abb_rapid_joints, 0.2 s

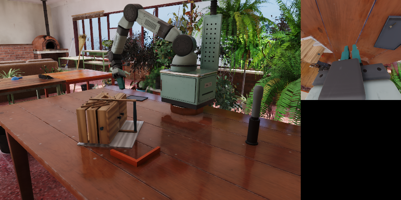R joints 69 54 -10 99 27 58 -32, 153 -410 867, 16 48 -87, -88 -32 -34, 12. Camera 1039 683 1165, -70 -66 -27, -68 73 -1
MoveAbsJ [69.3,53.8,-9.5,98.8,27.1,58.3,-31.8], vmax, fine, tool0;
g_MoveTo 12.2;

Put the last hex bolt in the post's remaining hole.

MoveAbsJ [68.7,55.5,-13.7,97.7,27.0,56.9,-25.7], vmax, fine, tool0;
